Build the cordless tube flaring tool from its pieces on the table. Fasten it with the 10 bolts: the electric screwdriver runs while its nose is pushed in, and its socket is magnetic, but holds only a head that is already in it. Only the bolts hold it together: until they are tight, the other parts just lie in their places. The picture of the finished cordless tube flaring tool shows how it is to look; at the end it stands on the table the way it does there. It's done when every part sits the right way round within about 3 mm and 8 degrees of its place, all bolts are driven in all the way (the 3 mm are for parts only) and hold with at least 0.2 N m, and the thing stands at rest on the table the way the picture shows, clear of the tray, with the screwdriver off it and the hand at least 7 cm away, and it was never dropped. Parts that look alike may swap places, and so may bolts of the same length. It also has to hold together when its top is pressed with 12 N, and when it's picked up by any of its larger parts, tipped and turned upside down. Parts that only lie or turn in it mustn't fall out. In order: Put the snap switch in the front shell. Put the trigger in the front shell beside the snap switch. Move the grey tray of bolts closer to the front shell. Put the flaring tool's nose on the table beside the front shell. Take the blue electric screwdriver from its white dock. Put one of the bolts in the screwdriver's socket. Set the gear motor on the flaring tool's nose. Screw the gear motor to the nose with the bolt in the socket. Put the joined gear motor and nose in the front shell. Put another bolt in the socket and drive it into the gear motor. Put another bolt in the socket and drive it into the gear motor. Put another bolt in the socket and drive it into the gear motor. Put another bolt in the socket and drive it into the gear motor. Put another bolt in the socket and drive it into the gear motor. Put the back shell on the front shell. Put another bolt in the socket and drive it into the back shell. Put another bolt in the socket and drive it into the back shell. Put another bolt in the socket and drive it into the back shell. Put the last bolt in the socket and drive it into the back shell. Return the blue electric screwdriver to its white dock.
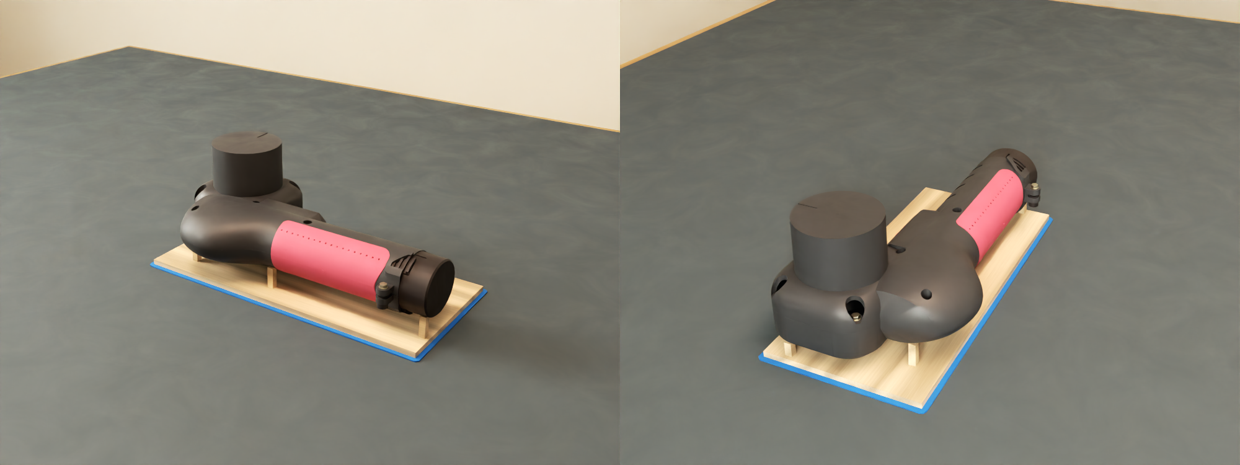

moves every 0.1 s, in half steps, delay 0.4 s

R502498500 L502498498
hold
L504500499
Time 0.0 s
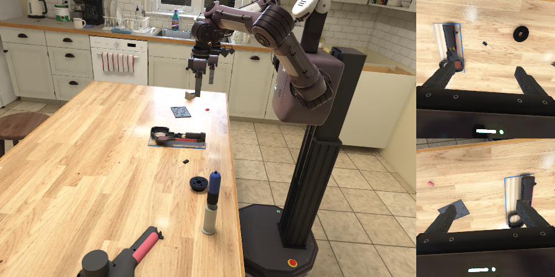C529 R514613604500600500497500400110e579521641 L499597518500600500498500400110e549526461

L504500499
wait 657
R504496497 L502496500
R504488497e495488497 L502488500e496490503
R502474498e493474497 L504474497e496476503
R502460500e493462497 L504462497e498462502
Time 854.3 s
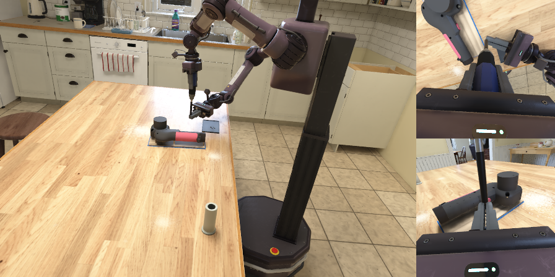C529 R492659588441513420420500560001e577591667 L493619588511599495547499588032e512518527

hold
hold
hold
hold
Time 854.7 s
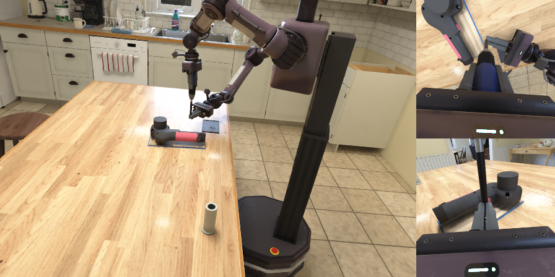C529 R492659588441513420420500559001e577591667 L492619588511599495545499590032e512518527

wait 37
R502500500500500500514
R502500500500500500509
hold
hold
hold
hold
L502492498
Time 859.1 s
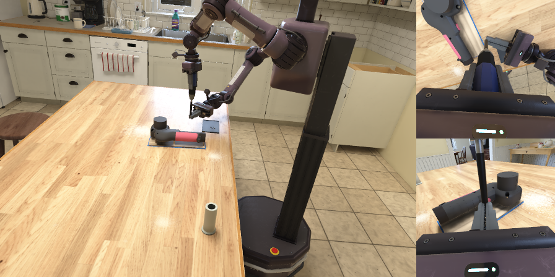C529 R492659588441513420420500559001e577591667 L493619588511599495545499590032e512519527

L502482498
L504474497
L504470499
L502472500
hold
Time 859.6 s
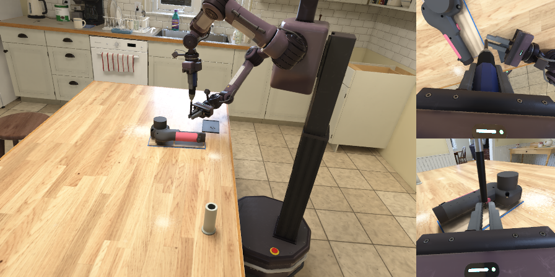C529 R492659588441513420420500559010e577591667 L492619588511599495545499590032e512518527

hold
hold
L504496497
L504496497
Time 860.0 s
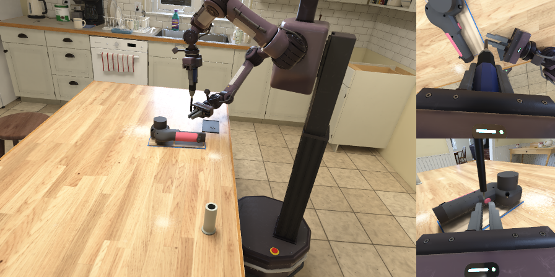C529 R492659588441513420420500559010e577591667 L493614588511599495544499590032e514516526

hold
hold
hold
hold
hold
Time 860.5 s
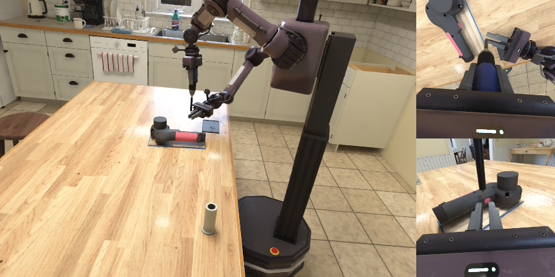C529 R492659588441513420420500559010e577591667 L493613588511599495545499590032e514516526

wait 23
R507496505502500500500 L504496489
R517494517 L510498474
R527498524516498501503 L518500452
R534504522541494501500e505440542 L526502428
R538508518561490499500e510428547 L529504412
R542512517569484498500e509430539 L532504405
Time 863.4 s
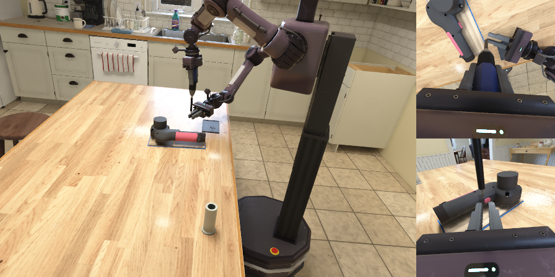C529 R492659590441514420420500560010e577591667 L493614587511599495545499590032e514516525

R544514517571478498503e496430523 L533506403e502518408
R544514517568474496494 L531506403
R542514519568470492500e462432493 L528514418
R541514523565466488500e458444481 L523528445
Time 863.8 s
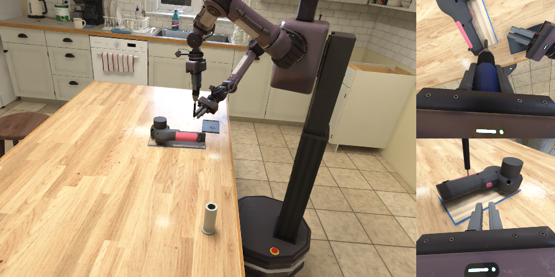C529 R500661595445540427417481552013e580579676 L498615571511599495544499590032e513514511

R543512525562464485497e452452470 L514536475
R543508527560462483500 L506534497e482530503
R545508526559458479495 L503524506
R545506524557456476500
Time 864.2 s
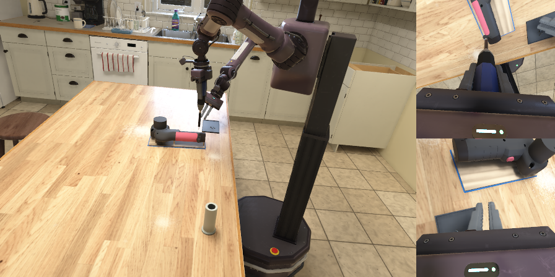C529 R509664599461575447408465518005e577564679 L505618552511599496544499590032e516518490

R540514521548462475500
R531528517537470479500
R522538510522480484500
R511538504509492492500
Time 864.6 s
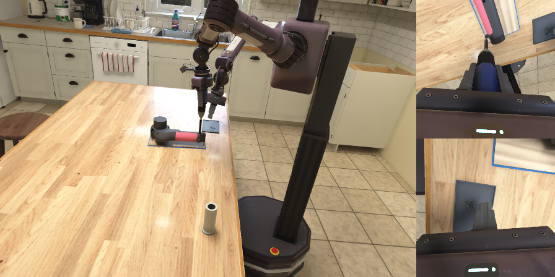C529 R519666605484596478405479475000e565552670 L506625551512599495545499590032e513523489

R504528501
hold
R502500500
hold
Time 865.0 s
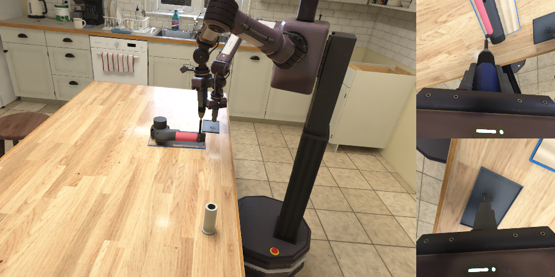C529 R524673608500600500411500454000e554550655 L506625550511599495544499590032e513523489

hold
hold
hold
hold
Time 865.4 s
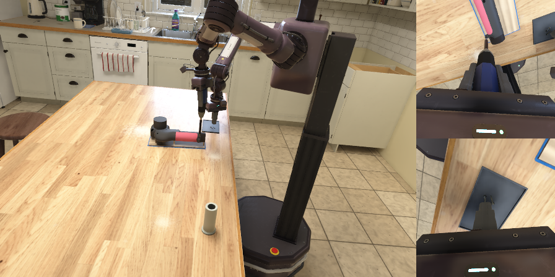C529 R524675608500600500411500454000e553552653 L506625551511599495544499590032e513523489

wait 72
R504500497 L502500502
R506506489 L500508502
R507512484500498500500 L500514502
R505514483 L500512500
R504514487500498502500 L502508500
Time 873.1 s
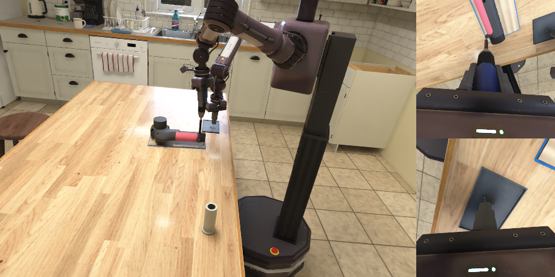C529 R524675608500600500411500454000e553552653 L506625551511599495544499590032e513523489

R503514495 L502502502
R504510501 L502498502
R504504501 L502498500500500502500
R505500503 L504498497
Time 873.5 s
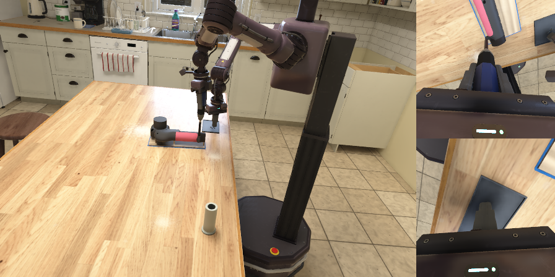C529 R525678605500600500412500453000e552555650 L505629551511599495544499590032e512525490

R506500511e506512513 L506498499
R507502517 L507498503
R508502521e512512522 L505498505
R508502523 L501498506
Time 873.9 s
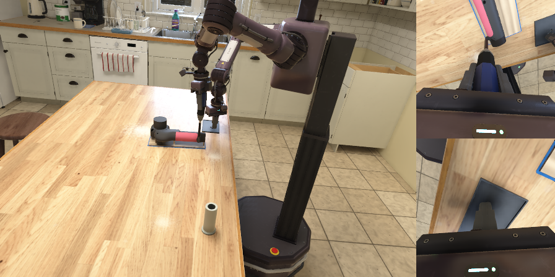C529 R525680604499600500412500453000e551556649 L505629550511599495544499590032e512525490

R510502523 L497498505
R507498519 L496498501
R504492513 L499498496
R501486508500500500514 L503496495
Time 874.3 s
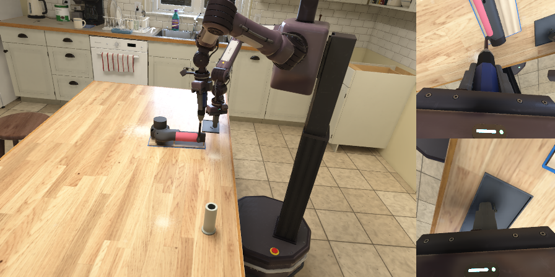C529 R526680607499600500412499453000e553558653 L505629551511599495544500590032e512525490

R497482507500500500510 L508496497
R495482507 L508496499
R493484507 L507496503
R495488505 L503496506498500500500
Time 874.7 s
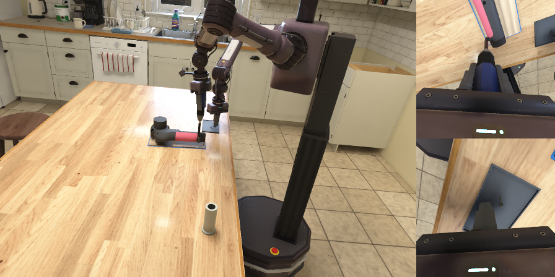C529 R527679611500600500412500453000e555557656 L505629551511599496544499590032e512526490

L499498506
hold
L500496498
hold
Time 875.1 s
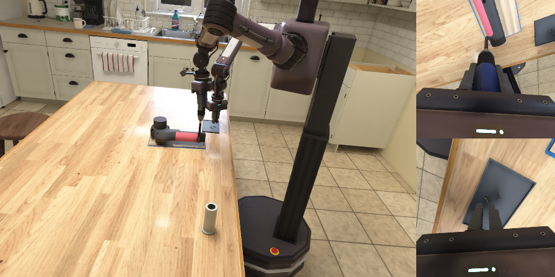C529 R526675612500600500412500453010e555554658 L505629551511599496544499590032e513526489

L501496496
L504498497
L504500501
hold
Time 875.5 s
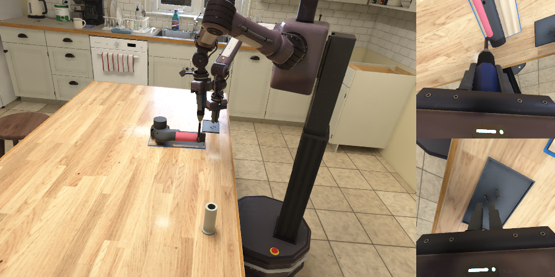C529 R525675612500600500412500453010e555554658 L505630551511599495544500590032e512526490

hold
R502498502
hold
hold
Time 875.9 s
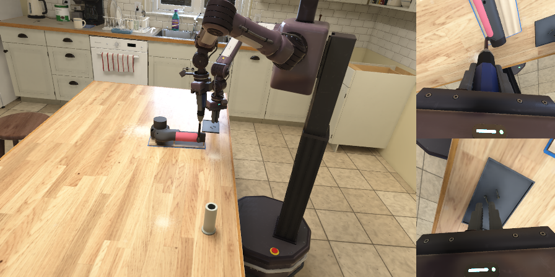C529 R525675612500600500412500453010e555554658 L505630551511599495544499590032e512526490

hold
hold
hold
hold
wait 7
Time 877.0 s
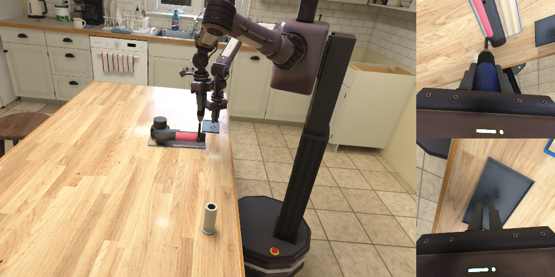C529 R525675613500600500412500453010e556554658 L505630551511599495544499590032e512526490

hold
hold
hold
hold
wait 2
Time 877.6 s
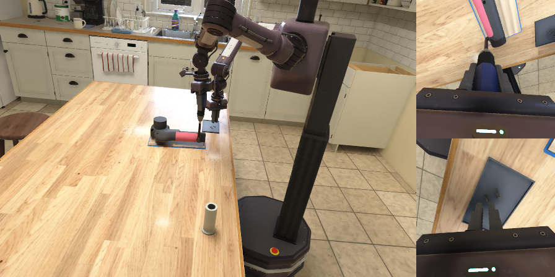C529 R525675613500600500412500453010e556554658 L505630551511599495544499590032e512526490

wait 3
L502502502
L502508502
L502510500
L502510500
L502512498
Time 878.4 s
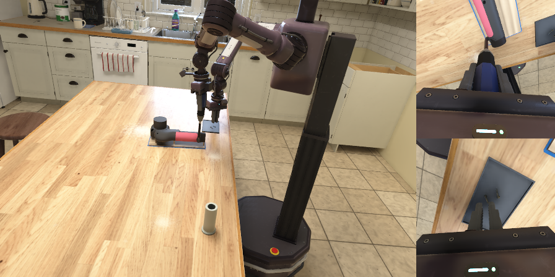C529 R525675613500600500412500453010e556554658 L505630551511599495544499590032e512526490

L502512498
R500500500
L502510498
L502512498
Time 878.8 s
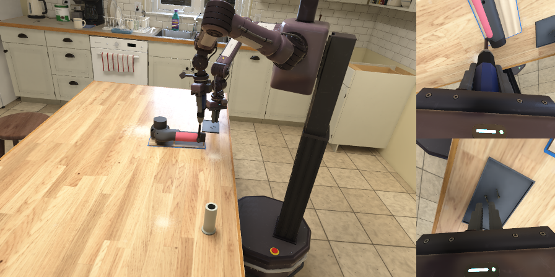C529 R525675613500600500412500453010e555554658 L505632551511599495544499590032e511527490

L502514498
hold
hold
hold
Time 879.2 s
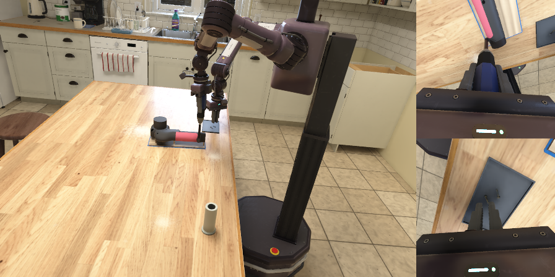C529 R525675613500600500412500453010e555554657 L505633551511599495545499590032e511528491

hold
hold
hold
L504514497
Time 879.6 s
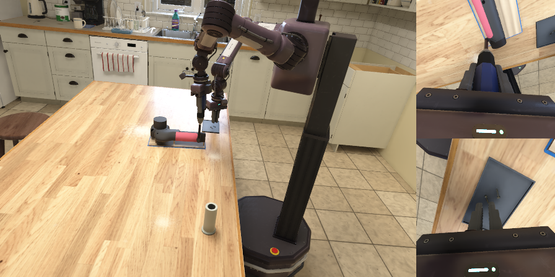C529 R525675613500600500412500453010e555554657 L505633551511599495544500590032e511528491

hold
L502514498
hold
hold
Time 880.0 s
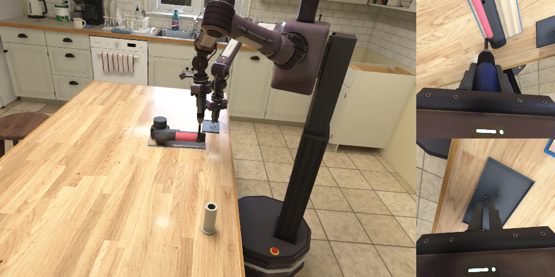C529 R525675613500600500412500453010e555554657 L505633551511599495544499590032e511528491

hold
L504514497
hold
hold
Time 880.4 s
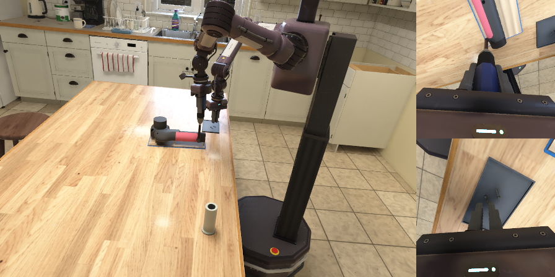C529 R525675613500600500412500453010e555554657 L505633551511599495544500590032e511528491

L501514496
hold
L502514498
hold
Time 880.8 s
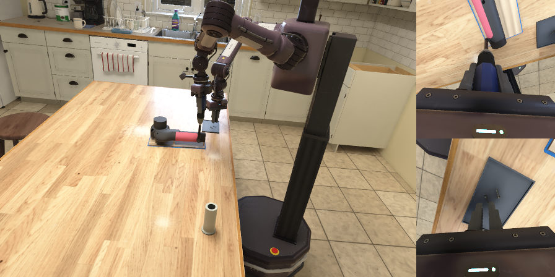C529 R525675613500600500412500453010e555554657 L505633551511599495544500590032e511528491

hold
hold
L504514497
hold
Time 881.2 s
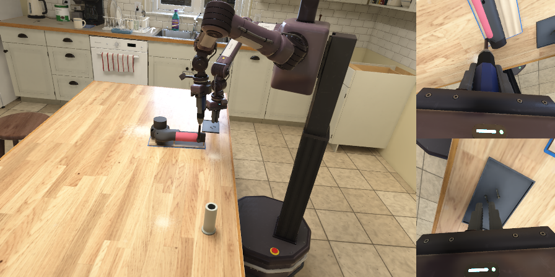C529 R525675613500600500412500453010e555554658 L505633551511599495544500590032e511528491

L502514498
L501514496
hold
hold
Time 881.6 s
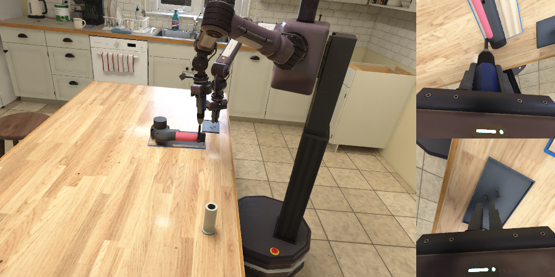C529 R525675613500600500412500453010e555554658 L505634551511599495544500590032e511528491

L502514498
L502516498
hold
hold
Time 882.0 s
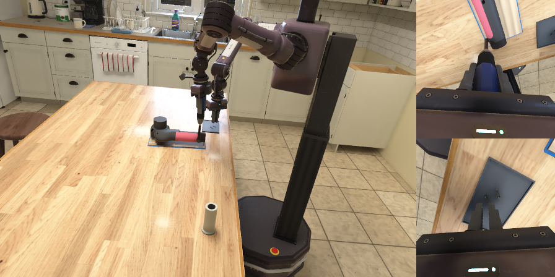C529 R525675613500600500412500453010e555554658 L505634551511599495544499590032e511528491

hold
hold
hold
hold
